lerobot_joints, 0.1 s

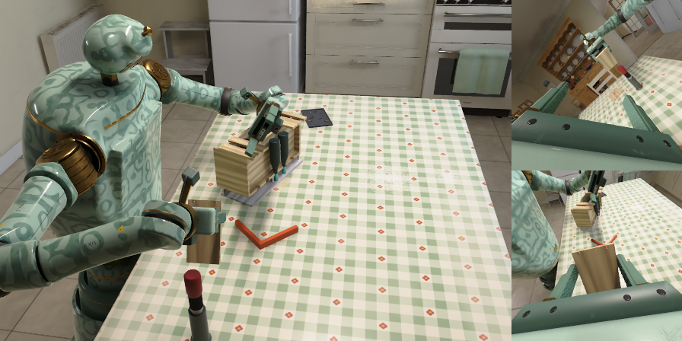R joints 120 89 -97 113 -59 88 -96, 402 -285 1080, 3 84 -54, 100 0 6, 70. L joints 53 47 -39 117 144 -52 78, 451 56 1079, 0 -100 0, -50 0 -86, 100. Torso joints 255. Base. Camera 698 -1089 1723, -19 82 -54, 98 20 -4
{"right_j1.pos": 119.6, "right_j2.pos": 88.6, "right_j3.pos": -97.4, "right_j4.pos": 113.1, "right_j5.pos": -59.5, "right_j6.pos": 87.6, "right_j7.pos": -96.1, "right_grip.pos": 63, "left_j1.pos": 53.0, "left_j2.pos": 46.7, "left_j3.pos": -38.9, "left_j4.pos": 116.8, "left_j5.pos": 143.9, "left_j6.pos": -51.8, "left_j7.pos": 77.5, "left_grip.pos": 91, "t1.pos": 255.0, "forward.pos": 0.0, "left.pos": 0.0, "turn_left.pos": 0.0}

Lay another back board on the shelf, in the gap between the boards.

{"right_j1.pos": 115.1, "right_j2.pos": 85.0, "right_j3.pos": -97.7, "right_j4.pos": 117.5, "right_j5.pos": -47.9, "right_j6.pos": 73.1, "right_j7.pos": -106.2, "right_grip.pos": 61, "left_j1.pos": 53.0, "left_j2.pos": 46.7, "left_j3.pos": -38.8, "left_j4.pos": 116.8, "left_j5.pos": 144.0, "left_j6.pos": -51.8, "left_j7.pos": 77.4, "left_grip.pos": 91, "t1.pos": 255.1, "forward.pos": 0.0, "left.pos": 0.0, "turn_left.pos": 0.0}
